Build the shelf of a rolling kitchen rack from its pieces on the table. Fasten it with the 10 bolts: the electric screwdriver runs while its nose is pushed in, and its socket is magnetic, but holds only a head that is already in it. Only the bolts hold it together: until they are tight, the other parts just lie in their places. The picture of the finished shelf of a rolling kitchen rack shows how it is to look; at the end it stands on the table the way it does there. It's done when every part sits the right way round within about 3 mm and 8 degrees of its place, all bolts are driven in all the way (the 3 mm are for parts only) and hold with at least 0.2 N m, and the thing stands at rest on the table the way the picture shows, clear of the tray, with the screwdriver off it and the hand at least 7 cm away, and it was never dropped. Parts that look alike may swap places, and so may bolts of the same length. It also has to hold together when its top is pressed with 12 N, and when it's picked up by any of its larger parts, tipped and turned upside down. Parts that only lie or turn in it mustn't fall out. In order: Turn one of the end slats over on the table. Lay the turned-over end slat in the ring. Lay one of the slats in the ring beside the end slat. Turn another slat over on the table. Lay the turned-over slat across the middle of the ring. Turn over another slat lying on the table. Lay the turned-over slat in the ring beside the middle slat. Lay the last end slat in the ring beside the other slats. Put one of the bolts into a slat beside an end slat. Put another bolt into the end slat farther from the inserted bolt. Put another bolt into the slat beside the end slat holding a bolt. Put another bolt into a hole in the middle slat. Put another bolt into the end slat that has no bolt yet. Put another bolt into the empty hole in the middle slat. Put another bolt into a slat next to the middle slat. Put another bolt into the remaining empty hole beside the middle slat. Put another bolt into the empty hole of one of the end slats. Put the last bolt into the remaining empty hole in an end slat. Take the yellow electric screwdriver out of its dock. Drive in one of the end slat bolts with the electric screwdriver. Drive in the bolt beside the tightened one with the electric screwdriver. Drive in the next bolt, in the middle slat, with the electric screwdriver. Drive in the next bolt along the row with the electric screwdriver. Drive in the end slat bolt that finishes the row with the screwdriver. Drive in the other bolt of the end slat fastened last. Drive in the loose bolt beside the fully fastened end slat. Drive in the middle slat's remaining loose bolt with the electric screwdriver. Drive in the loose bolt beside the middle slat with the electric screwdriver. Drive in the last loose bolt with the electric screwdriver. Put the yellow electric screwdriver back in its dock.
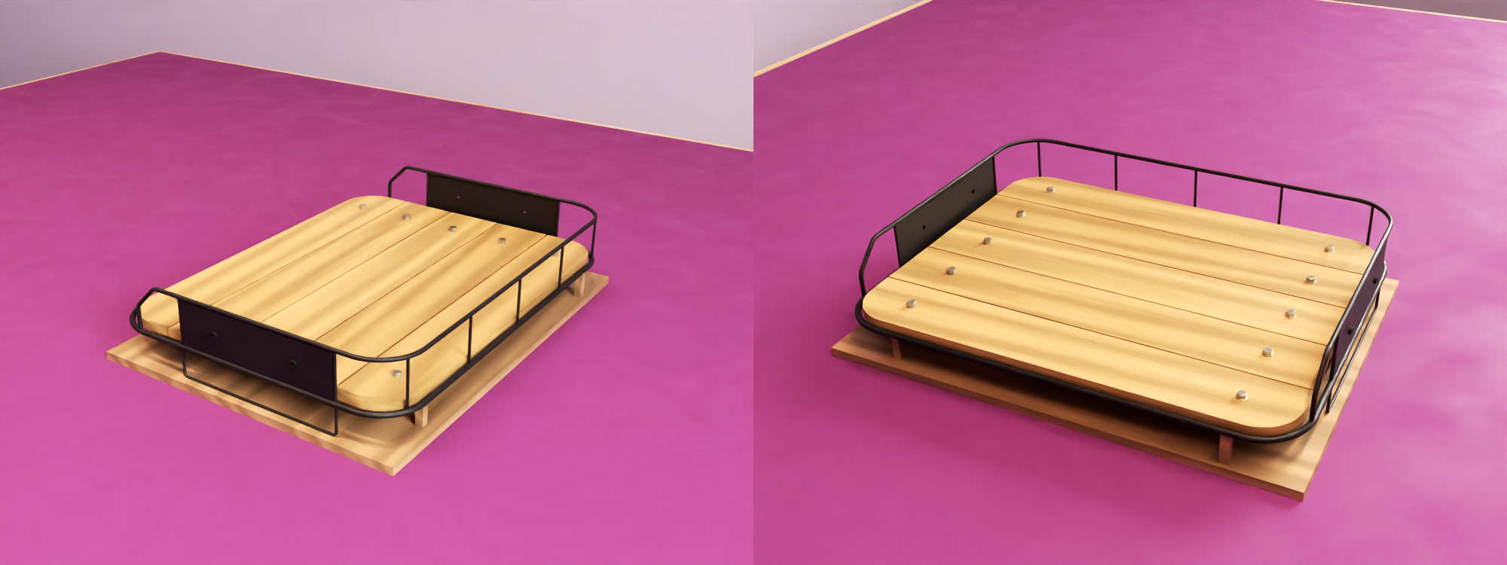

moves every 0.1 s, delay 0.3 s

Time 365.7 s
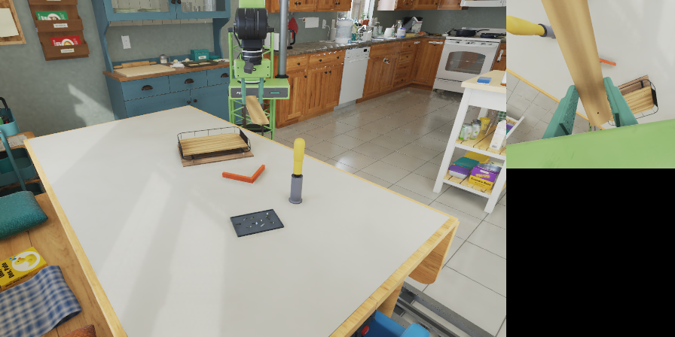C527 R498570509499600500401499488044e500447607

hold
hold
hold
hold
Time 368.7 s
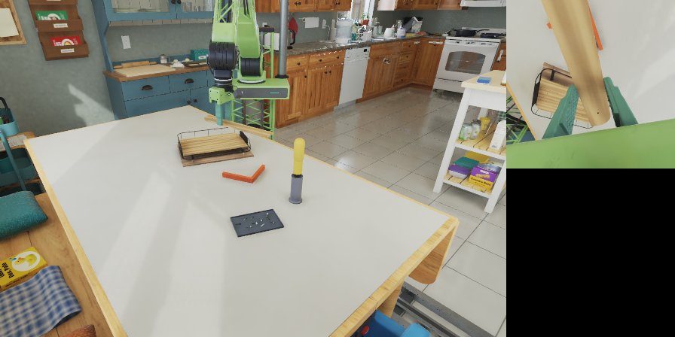C527 R472597535495600503450500413044e484446609

R483516518502483500500
R483517517502483500500
R483517517501483499500
R483516518501483499500
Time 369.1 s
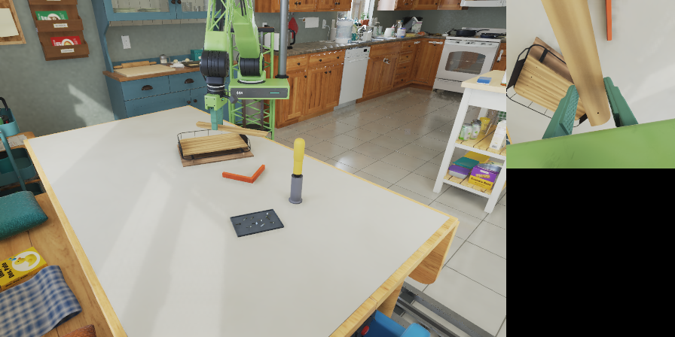C527 R464604543496600504474503404044e479447609

R482516518501483499500
R482517518502483498500
R483517517501483498500
R484516516501485499500
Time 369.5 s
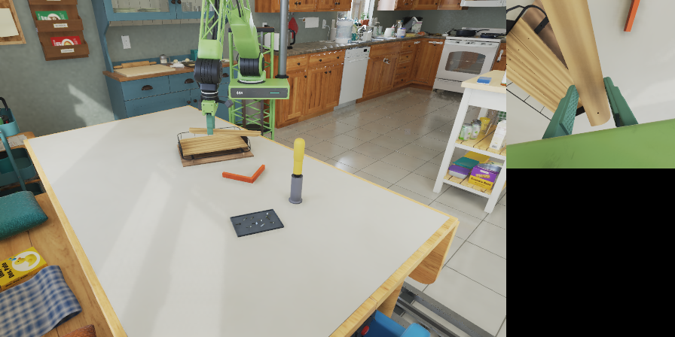C527 R456612552496600505503505400044e471450607

R486517515501487499500
R490520510501491499500
R494520505500495500500
R499516502500497500500
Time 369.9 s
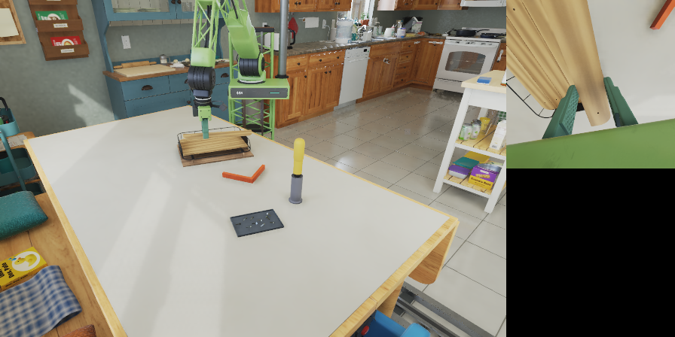C527 R450619558496600506524507403044e466452607

R500511501
R500506500
hold
hold
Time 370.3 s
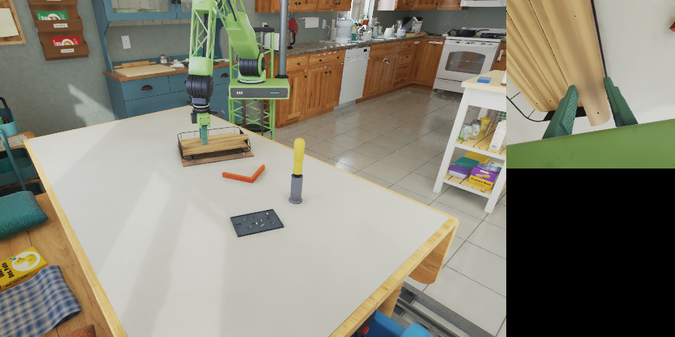C527 R448627560497600506532507405044e462458602

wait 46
R500501500
R502503499501500500500
R503506498
R504511499501500499500
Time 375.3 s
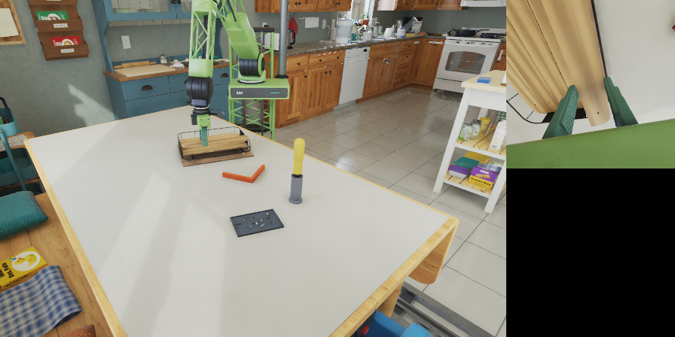C527 R448627560497600506531507405044e462459602

R503515500501500499500
R501518500
R500516500
R500512500
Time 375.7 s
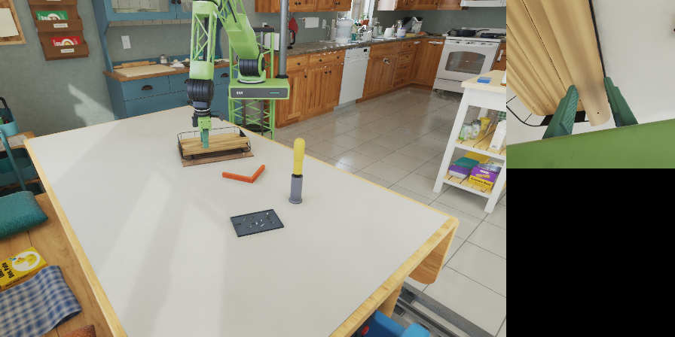C527 R449630560497600508531508405044e462461600

R500508500
R500505500
R500502500
hold
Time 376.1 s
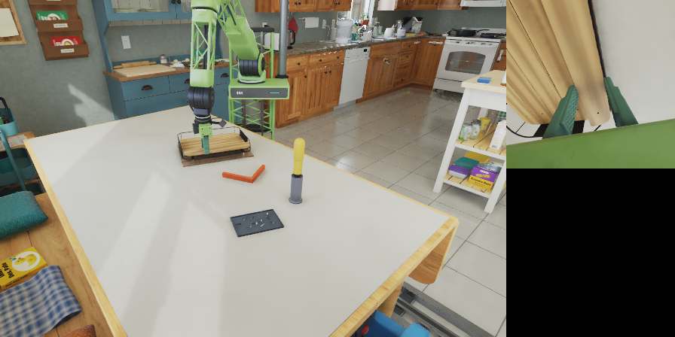C527 R449637560498600508531508405044e461467596

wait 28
R499501500
R499502500
R499503500
R499504500
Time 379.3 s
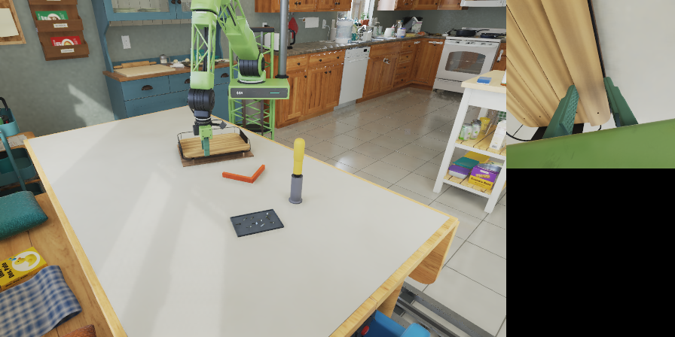C527 R449638560497600508531508405044e461467595

R499503500
R500502500
hold
R500501500
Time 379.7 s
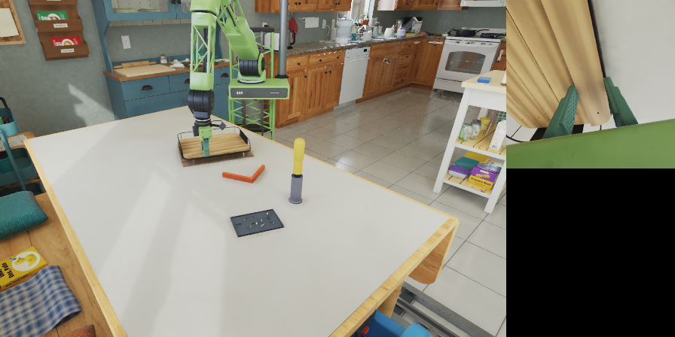C527 R449639560497600508531508405044e461468595

hold
hold
hold
hold
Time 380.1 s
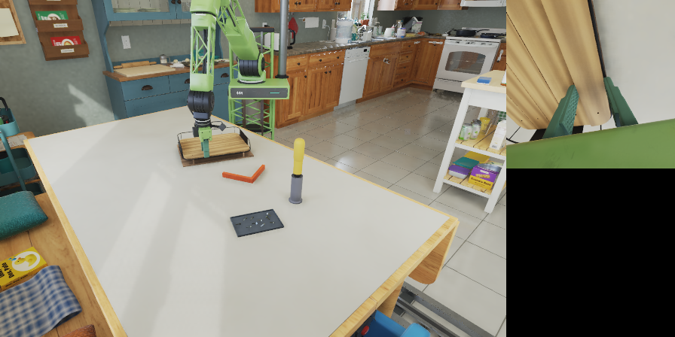C527 R449640560497600508531508405044e461469595

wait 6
R500500500500500500514
R500500500500500500505
hold
hold
R500500500
R500498500
R500496500
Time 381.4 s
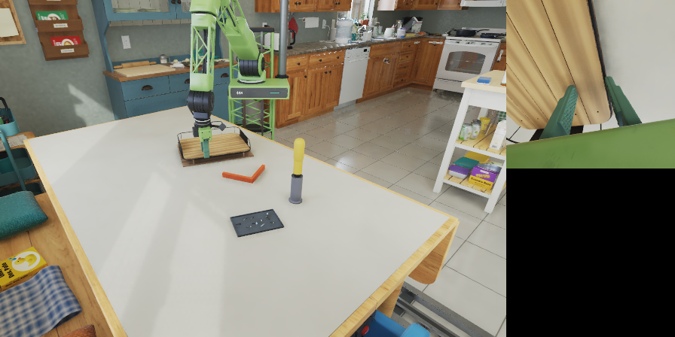C527 R449640560497600508531508405049e461469595

R501490500
R501483500500500500505
R500473500
R499467500
R499463500498500500500
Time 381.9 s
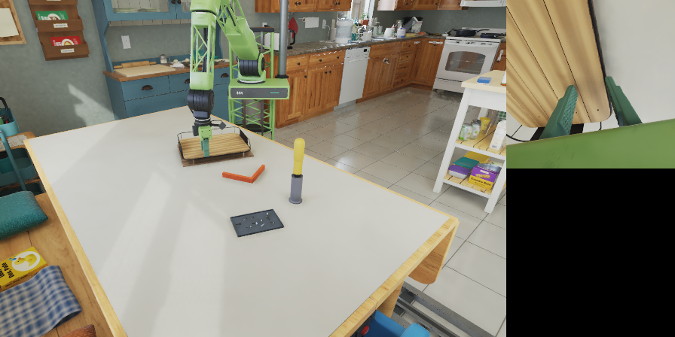C527 R449637560497600508531508405049e462465597

R498462500497500499500
R497461500496500499500
R497462498495500499500
R498468498496500499505
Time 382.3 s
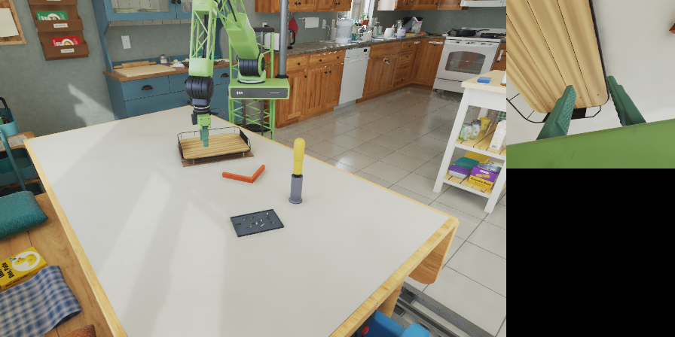C527 R448622560497600506531506405054e463453606

R498478499497501499500
R498489499
R499496500500500500497
hold
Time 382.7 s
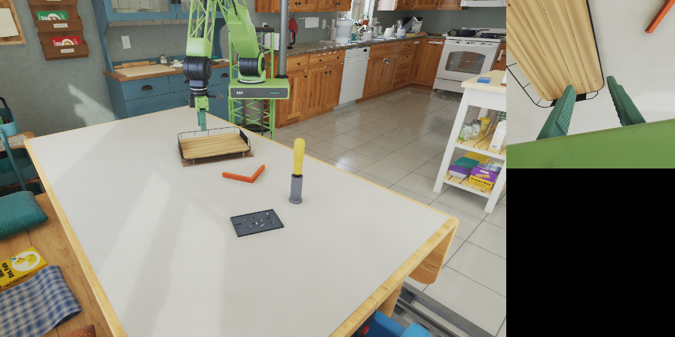C527 R447607559499600500531500405059e464444616

R500500500
hold
hold
hold
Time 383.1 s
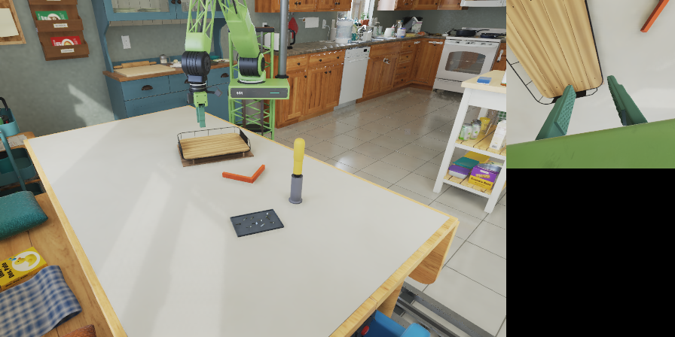C527 R447606559499600499531500405056e464443617

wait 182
B504504506
B514512521
B526522538
B533528548
B534526546
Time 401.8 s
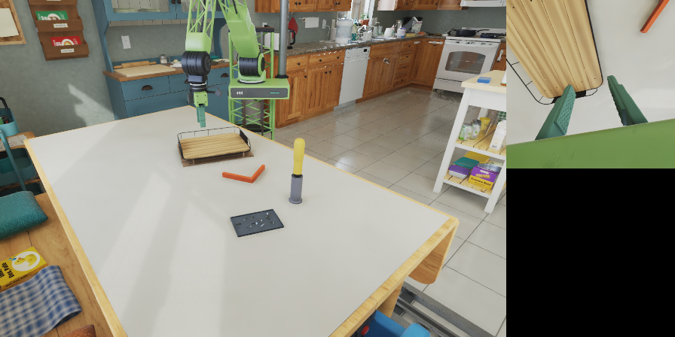C527 R450605558499600499532499405056e469443614

B526518535
B512508516
hold
hold
